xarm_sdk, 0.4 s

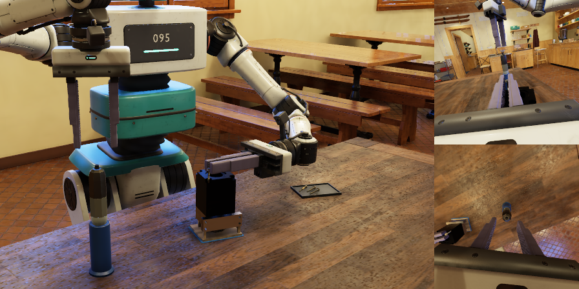R 511 -331 1024, 0 0 -100, -42 -91 0, 52. L 497 -67 924, 0 -100 2, -100 0 -1, 8. Base. Camera 1440 -697 1311, -79 54 -29, 56 83 2
right.set_servo_cartesian([511.3, -331.3, 1023.9, -180.0, 0.0, -24.6])
right.set_gripper_position(348)
left.set_servo_cartesian([496.9, -67.0, 923.6, -28.2, -89.0, 118.3])
left.set_gripper_position(55)
base.move(0.0, 0.0, 0.0)

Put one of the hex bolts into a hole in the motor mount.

left.set_servo_cartesian([496.6, -66.4, 912.6, -25.7, -89.0, 115.9])
left.set_gripper_position(2)
